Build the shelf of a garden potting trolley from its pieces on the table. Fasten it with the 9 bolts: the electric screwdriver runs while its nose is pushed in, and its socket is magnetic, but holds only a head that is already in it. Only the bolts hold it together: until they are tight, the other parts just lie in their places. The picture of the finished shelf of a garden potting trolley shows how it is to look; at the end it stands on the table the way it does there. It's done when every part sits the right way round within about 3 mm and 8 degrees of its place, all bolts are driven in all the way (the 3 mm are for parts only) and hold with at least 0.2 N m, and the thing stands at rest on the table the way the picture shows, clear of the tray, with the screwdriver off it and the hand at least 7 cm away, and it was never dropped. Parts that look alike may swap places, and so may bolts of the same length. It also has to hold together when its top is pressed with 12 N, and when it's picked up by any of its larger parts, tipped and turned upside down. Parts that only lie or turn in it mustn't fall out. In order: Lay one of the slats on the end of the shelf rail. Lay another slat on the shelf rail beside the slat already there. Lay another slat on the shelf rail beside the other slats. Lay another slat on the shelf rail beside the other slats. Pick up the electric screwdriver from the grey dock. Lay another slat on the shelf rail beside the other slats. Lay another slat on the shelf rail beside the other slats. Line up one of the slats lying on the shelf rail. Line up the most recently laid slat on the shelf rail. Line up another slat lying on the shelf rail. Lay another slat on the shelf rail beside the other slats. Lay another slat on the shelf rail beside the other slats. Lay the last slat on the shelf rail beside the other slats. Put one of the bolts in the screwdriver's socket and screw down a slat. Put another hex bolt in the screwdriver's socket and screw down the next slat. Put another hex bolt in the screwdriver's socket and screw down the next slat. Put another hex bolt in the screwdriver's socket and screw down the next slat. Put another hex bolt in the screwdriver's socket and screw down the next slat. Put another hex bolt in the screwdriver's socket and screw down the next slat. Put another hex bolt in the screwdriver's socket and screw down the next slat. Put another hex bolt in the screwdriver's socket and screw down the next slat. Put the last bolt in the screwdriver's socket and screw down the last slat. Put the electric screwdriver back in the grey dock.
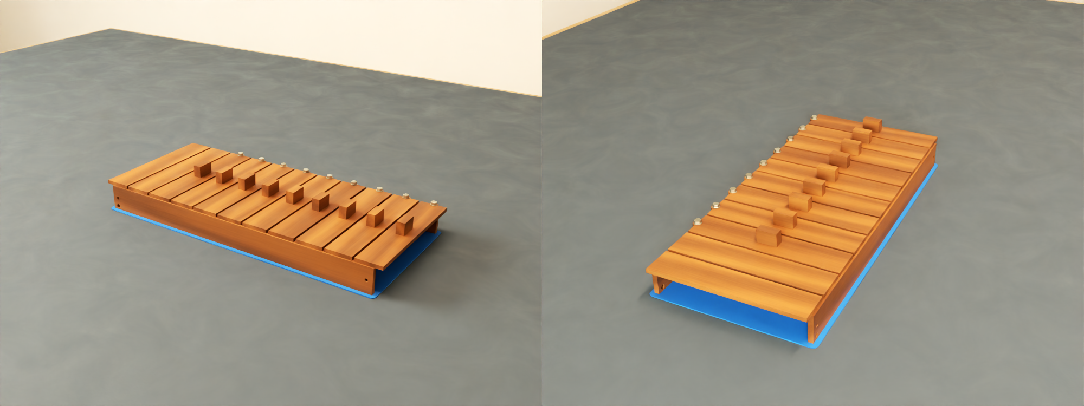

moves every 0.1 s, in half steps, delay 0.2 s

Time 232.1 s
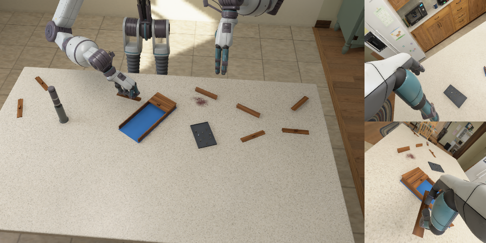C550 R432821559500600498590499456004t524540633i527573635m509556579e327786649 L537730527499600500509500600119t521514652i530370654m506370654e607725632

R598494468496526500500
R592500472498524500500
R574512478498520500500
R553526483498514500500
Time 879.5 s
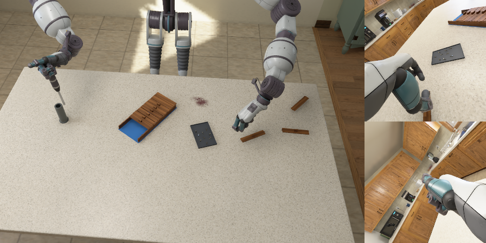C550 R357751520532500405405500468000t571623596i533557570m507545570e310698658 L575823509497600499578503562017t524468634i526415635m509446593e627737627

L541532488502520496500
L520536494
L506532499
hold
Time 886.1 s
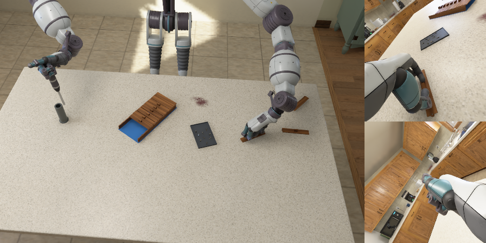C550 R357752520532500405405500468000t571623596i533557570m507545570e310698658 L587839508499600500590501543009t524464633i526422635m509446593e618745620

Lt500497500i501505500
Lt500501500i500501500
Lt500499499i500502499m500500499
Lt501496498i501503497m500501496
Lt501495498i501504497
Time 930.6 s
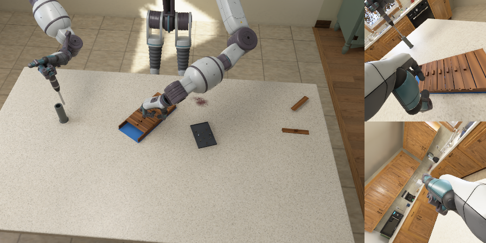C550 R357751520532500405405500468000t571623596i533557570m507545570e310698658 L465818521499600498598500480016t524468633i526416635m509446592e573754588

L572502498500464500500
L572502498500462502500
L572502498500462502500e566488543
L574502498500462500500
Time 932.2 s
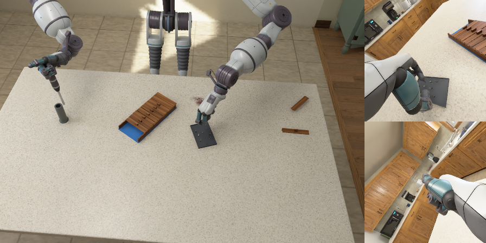C550 R357752520532500405405500468000t571623596i533557570m507545570e310698658 L529820519499600499558501581016t524468633i526416635m509446592e619749625

L572504498500462500500e520492528
L572504498500462500500
L574502498500464498500
L572502498500464498500
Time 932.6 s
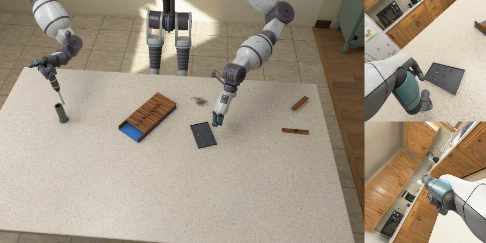C550 R356752521532500405405500468000t571623596i533557570m507545570e310698658 L545821518499600499532501595016t524468633i526416635m509446592e624748633

L572500498500462498500
L572502498500462498500
L572504498500462500500
L572504498500462500500
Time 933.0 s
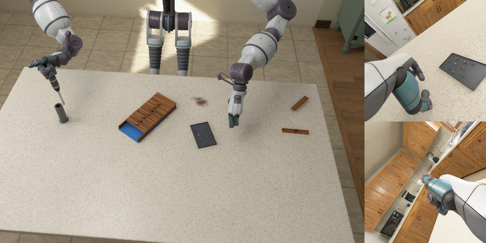C550 R357751520532500405405500468000t571623596i533557570m507545570e310698658 L561821517500600499505501600016t524468633i526416635m509446592e627747638

L572502498500462498500
L572502498502462498500e504496506
L572504498502462498500
L574502496500462498500
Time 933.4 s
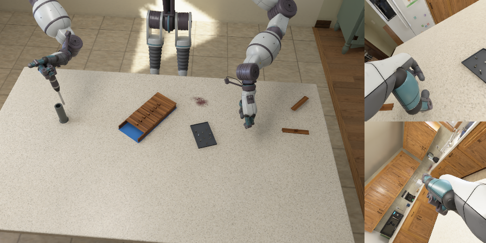C550 R357752520532500405405500468000t571623596i533557570m507545570e310698658 L577821517499600499476501597016t524468633i526416635m509446592e629747642

L574504498500462500500
L572502500500464500500
L572502500502464498500
L570504500502462498500
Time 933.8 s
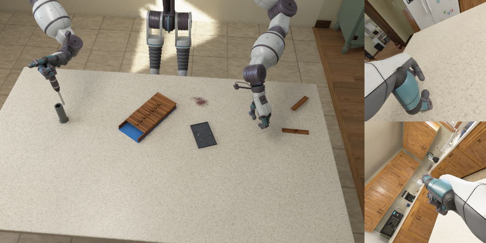C550 R356752520532500405405500468000t571623596i533557570m507545570e310698658 L593822516499600499449500586016t524468633i526416635m509446592e629747643

L570504498500462498500
L570504498500462498500e493504489
L572502498502462500500
L572502498502462500500
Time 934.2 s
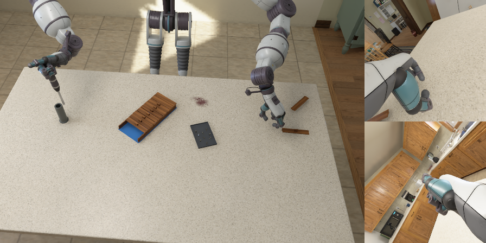C550 R357752520532500405405500468000t571623596i533557570m507545570e310698658 L609823516499600499427500569016t524468633i526416635m509446592e628749643

L572504498502462498500
L570502496500462498500
L570500496500462498500
L570502498502462500500
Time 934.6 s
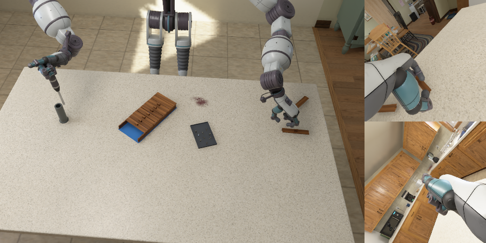C550 R357752520532500405405500468000t571623596i533557570m507545570e310698658 L625823516499600500411499545016t524468633i526416635m509446592e626750640

L566506496502466500500
L556520497502472498500e484506473
L538530499500480498500
L518536500500490498500
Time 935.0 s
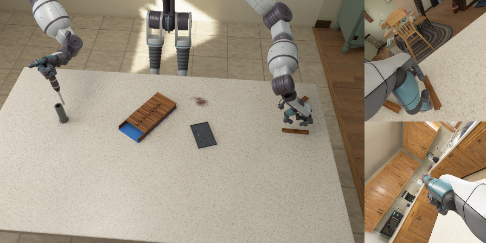C550 R356751520532500405405500468000t571623596i533557570m507545570e310698658 L640824515498600500402498518016t524468633i526416635m509446592e622752635

L506530499
hold
hold
hold
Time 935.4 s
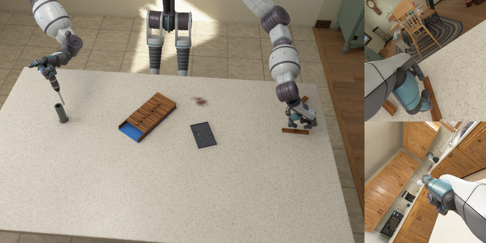C550 R357751520532500405405500468000t571623596i533557570m507545570e310699658 L645830515499600500400499509016t524468633i526416635m509446592e619754632

L500502500
hold
hold
hold
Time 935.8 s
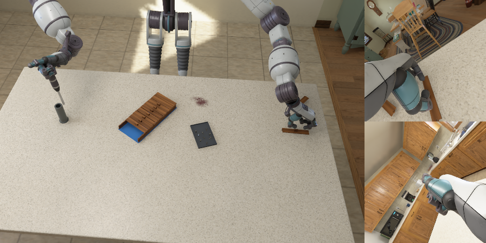C550 R356752520532500405405500468000t571623596i533557570m507545570e310699658 L645831515499600500400499509016t524468633i526416635m509446592e619755632

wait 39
L498500502
L497506506
L493516511
L489524513
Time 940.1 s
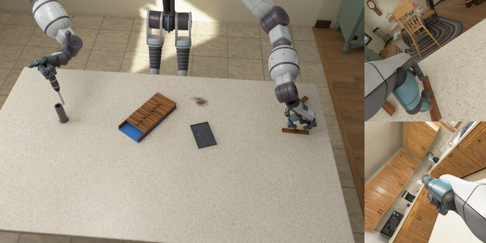C550 R357752520532500405405500468000t571623596i533557570m507545570e310699658 L645831515499600500400499509016t524468633i526416635m509446592e619755632

L489528513
L493528511
L498524504
L500514500
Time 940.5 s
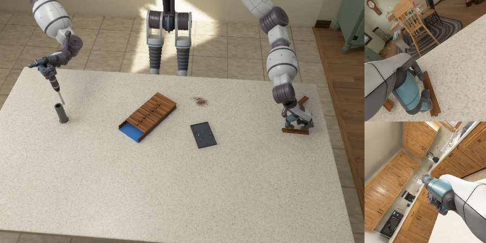C550 R357752520532500405405500468000t571623596i533557570m507545570e310699658 L643836517499600500400499509016t524468633i526416635m509446592e618757634

hold
hold
Lt500498500i500502500
Lt500496500i500505500
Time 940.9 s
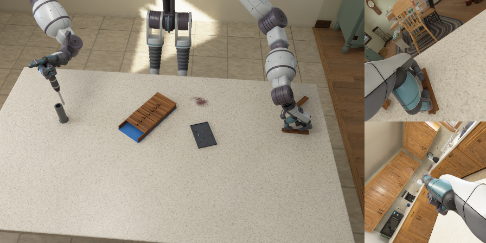C550 R357751520532500405405500468000t571623596i533557570m507545570e310699658 L643839518499600500400499509016t524468633i526416635m509446592e617758634

Lt500496500
Lt500497500i500505500
Lt500498500i501505500
Lt500498500i501505500
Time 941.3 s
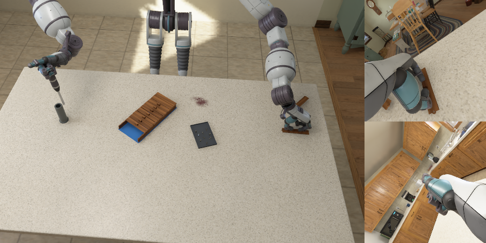C550 R357752520532500405405500468000t571623596i533557570m507545570e310699658 L643839518499600500400499509010t524464633i526421635m509446592e617758634

Lt500498500i501505500
Lt500497500i500505500
L500498500t500501500i500501500
L500488500t500499499i500502499m500500499
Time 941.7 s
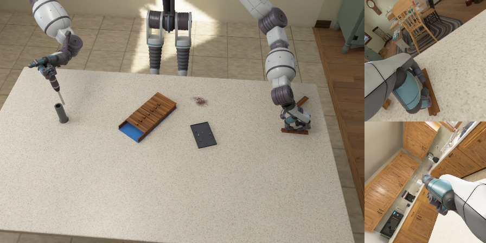C550 R357752520532500405405500468000t571623596i533557570m507545570e310699658 L643839518499600500400499509005t524462633i527426636m509446592e617758634

L500474500t501496498i501503497m500500496
L500454500i501504497
L500442500t501494498i501506498m500500496e520474504
L500448500m500500496
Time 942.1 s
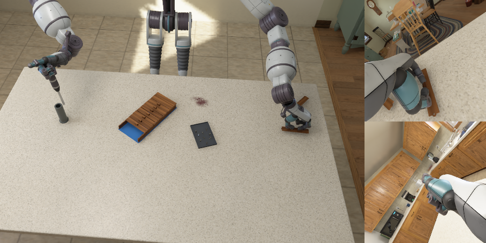C550 R357752520532500405405500468000t571623596i533557570m507545570e310699658 L643835518499600500400499509005t524462633i527427635m509446590e618757634

L500466500m500500496
L500488502m500500496
Lm500500496
Lm500500496
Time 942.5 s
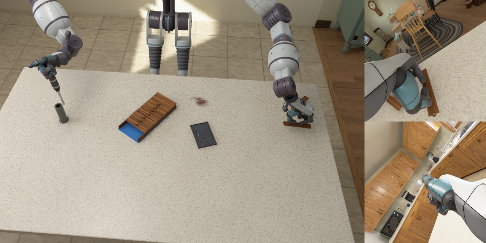C550 R356752521532500405405500468000t571623596i533557570m507545570e310698658 L643826518500600500400500509004t524461633i527428635m509446585e622753635

Lm500500496
Lm500499497
hold
Lm500499499
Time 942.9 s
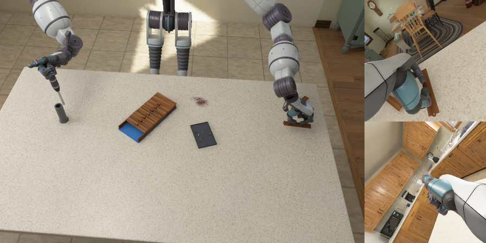C550 R357752520532500405405500468000t571623596i533557570m507545570e310698658 L643825518499600500400499509004t524461633i527428635m509446580e622753635

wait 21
L494500501500502500500
L484498501500508500500t500495498
L470498501500516500500
L454498500500524500500
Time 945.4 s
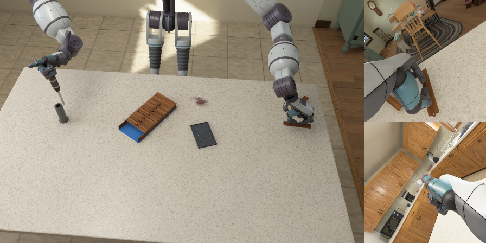C550 R357752520532500405405500468000t571623596i533557570m507545570e310698658 L642825518499600500400499510005t524461633i527428635m509444578e622753635

L438500501500530500500
L430500500500534500500
L428498500500538502500e516488519
L428498500498538502500
